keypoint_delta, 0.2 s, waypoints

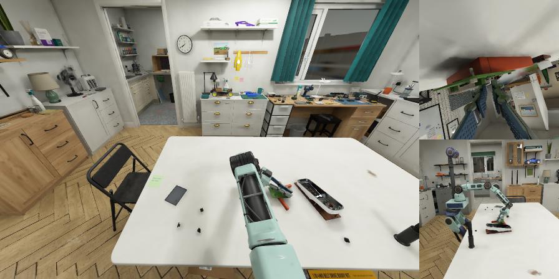R 443 680 500, 82 32 -48, 50 0 86, 13. Base. Head 1 33. Camera 725, 0 54 84, 100 0 0

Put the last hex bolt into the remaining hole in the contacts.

R498494501494498490506498510 B500500500 E500500
